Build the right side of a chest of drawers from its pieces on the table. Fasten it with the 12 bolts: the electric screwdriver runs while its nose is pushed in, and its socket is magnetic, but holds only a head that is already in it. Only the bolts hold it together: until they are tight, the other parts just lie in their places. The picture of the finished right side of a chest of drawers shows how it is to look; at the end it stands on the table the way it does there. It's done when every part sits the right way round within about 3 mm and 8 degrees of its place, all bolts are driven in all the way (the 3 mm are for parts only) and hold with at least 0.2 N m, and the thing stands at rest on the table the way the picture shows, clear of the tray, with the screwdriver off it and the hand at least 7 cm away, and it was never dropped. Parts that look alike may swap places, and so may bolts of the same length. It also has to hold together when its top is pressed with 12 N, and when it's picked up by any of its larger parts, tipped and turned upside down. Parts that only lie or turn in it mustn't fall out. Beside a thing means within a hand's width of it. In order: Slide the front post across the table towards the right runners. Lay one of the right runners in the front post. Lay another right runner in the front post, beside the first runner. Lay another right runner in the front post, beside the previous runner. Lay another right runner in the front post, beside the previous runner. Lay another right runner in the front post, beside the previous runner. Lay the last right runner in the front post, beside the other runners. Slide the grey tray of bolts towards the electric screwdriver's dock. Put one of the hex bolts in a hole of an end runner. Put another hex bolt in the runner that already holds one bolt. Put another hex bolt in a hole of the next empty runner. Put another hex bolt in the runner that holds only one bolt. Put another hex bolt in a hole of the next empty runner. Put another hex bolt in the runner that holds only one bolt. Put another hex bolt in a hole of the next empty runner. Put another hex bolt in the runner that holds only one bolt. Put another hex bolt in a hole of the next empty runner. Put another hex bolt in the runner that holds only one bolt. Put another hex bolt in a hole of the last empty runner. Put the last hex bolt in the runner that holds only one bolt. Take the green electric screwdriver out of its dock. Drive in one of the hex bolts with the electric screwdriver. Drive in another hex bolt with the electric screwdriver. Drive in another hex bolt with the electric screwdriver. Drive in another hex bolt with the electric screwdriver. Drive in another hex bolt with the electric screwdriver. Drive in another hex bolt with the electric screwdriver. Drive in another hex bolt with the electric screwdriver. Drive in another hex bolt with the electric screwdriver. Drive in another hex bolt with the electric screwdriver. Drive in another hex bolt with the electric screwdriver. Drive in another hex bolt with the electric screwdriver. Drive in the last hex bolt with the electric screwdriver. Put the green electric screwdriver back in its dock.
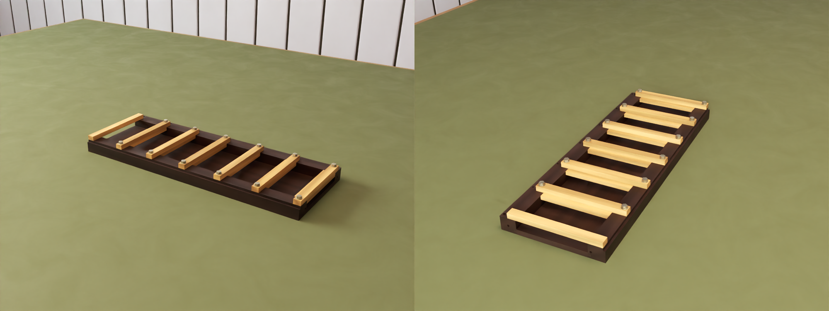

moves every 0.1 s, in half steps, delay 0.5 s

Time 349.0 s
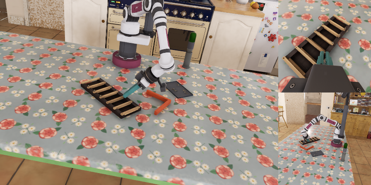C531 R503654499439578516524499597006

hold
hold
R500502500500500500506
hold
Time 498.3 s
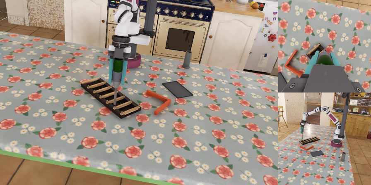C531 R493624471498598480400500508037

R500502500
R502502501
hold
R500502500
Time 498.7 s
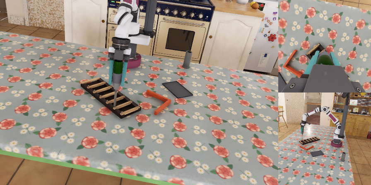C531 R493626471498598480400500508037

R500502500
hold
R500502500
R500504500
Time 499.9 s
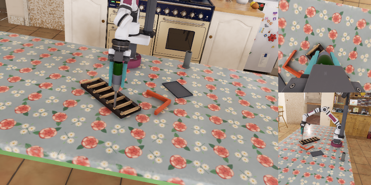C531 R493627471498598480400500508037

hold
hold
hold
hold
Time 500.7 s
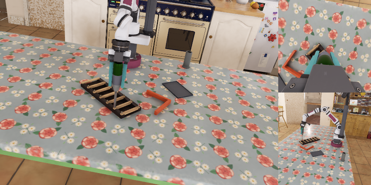C531 R493627471498598481400500508037

hold
hold
hold
hold
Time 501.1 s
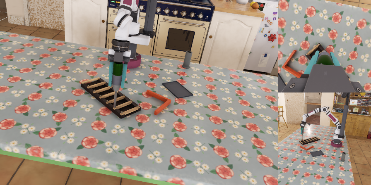C531 R493627471498598481400500508037

hold
hold
hold
hold
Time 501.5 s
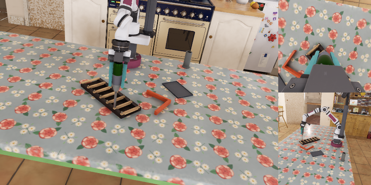C531 R493627471498598481400500508037

hold
hold
hold
R500504500
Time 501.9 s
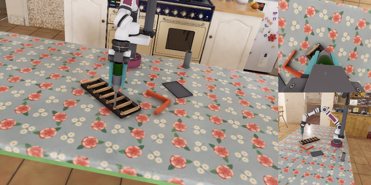C531 R493627471498598481400500508037

R500506500
hold
R500506500
hold
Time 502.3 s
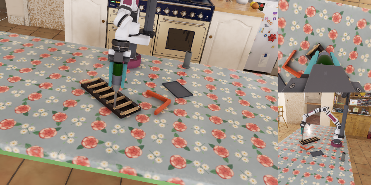C531 R493627471498598481400500508037

R500506500
hold
hold
R500506500
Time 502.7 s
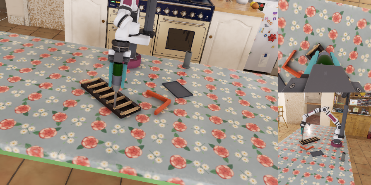C531 R493628471498598481400500508037

hold
hold
R500506500
hold
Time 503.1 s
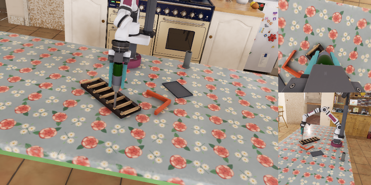C531 R493628471498598481400500508037

hold
R500506500
hold
R500506500
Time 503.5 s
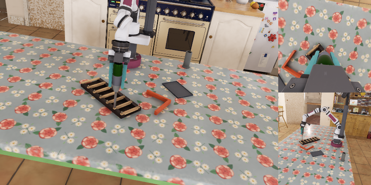C531 R493628471498598481400500508037

hold
R500506500
hold
R500508500
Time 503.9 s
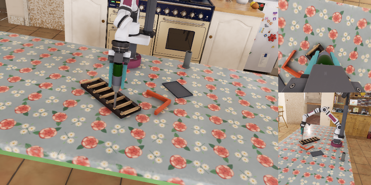C531 R493628471498598481400500508037

hold
hold
hold
hold
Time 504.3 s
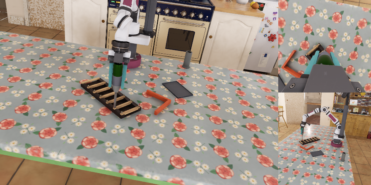C531 R493628471498598481400500508037

hold
hold
hold
hold
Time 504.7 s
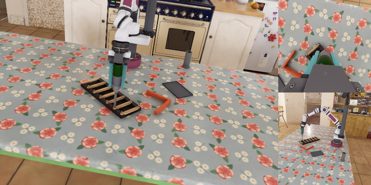C531 R493628471498598481400500508037

hold
hold
R500506500
hold
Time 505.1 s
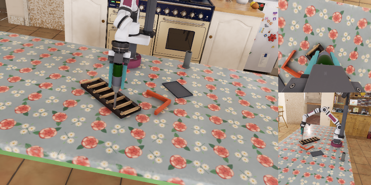C531 R493628471498598481400500508037

hold
hold
hold
hold
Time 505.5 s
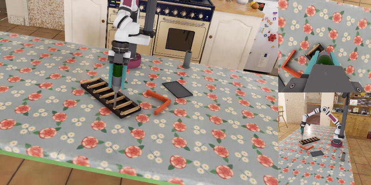C531 R493629471498598481400500508037

hold
hold
hold
hold
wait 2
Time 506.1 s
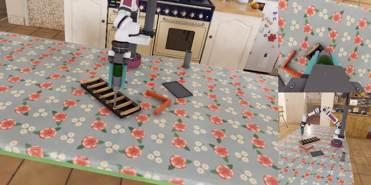C531 R493629471498598481400500508037

hold
hold
hold
hold
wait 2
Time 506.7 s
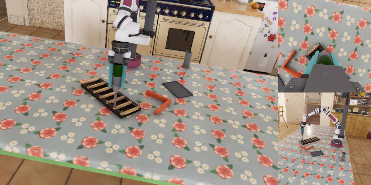C531 R493629471498598481400500508037

hold
hold
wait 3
R500504500
R501500503497500501500
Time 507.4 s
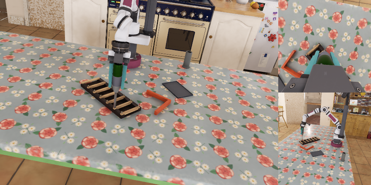C531 R493629471498598481400500508037

R498496506494500498500
R493494510492500494500
R488496514490500490500
R487498515490500490500
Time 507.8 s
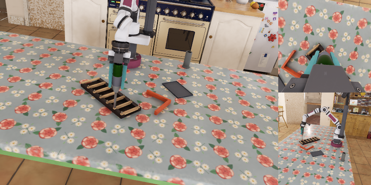C531 R493628471498598481400500508037

R487498515490500490500
R489498517488500489500
R489500517490500490500
R486500517489500488500
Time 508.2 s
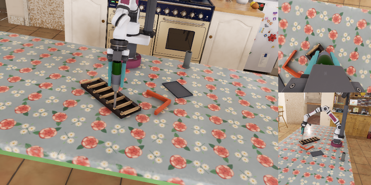C531 R491628473503596473400506508037

R487500515487498487500
R487502515489498488500
R489502517489500488500
R489502517488500489500
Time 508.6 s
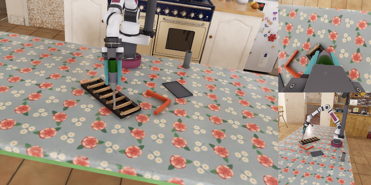C531 R489628476511592462401515507037

R488502514488500489500
R490496510490500490500
R496486507493500493500
R498470503
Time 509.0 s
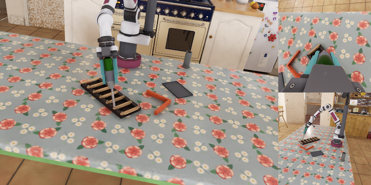C531 R486628479521586453404526504037

R497460501
R494466498507500500500
R491478496516500501500
R489488495521500505500
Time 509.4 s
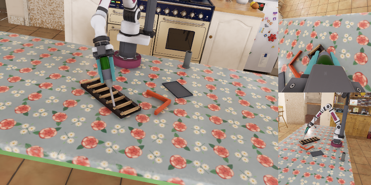C531 R484628482527580446405533502037

R492492494523502509500
R497492493525502517500
R501492496524502521500
R505494496520504523500
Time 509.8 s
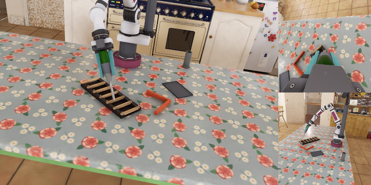C531 R483621481527583451405532503037

R508494496516506526500
R509500497515504525500
R508508498511504520500
R506516499505502511500
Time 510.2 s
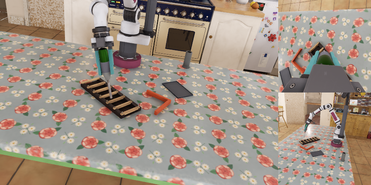C531 R482619480516593468403520510037

R502518501
R502512501
hold
R500498500
